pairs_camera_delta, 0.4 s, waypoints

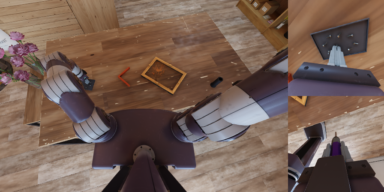R 423 16 573, 0 38 92, 99 -14 6, 31. L -464 -116 923, 2 34 94, -85 -49 20, 2. Base. Head 0 68. Camera 827, 0 -37 -93

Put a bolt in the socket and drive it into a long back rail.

R: position x=-4 y=-1 z=+0 rotation rx=+0.0 ry=-0.2 rz=+0.1 grip=-10 | L: position x=+0 y=+0 z=-1 rotation rx=+0.1 ry=+0.0 rz=-0.1 grip=-2 | base forward=+0 left=+0 turn_left=+0.0
